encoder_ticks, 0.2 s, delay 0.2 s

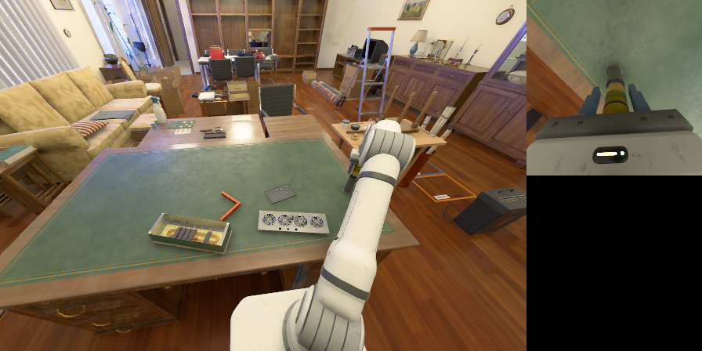R joints 36 50 64 0 67 -8, 613 -404 134, 1 1 -100, 47 88 1, 52. Torso joints 430. Base. Camera 7 140 709, 74 -9 -66, -12 -99 0
2460,2612,2776,2049,2805,1956,52,430,0,0,2048

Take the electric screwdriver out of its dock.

2460,2612,2775,2049,2807,1956,12,430,0,0,2048
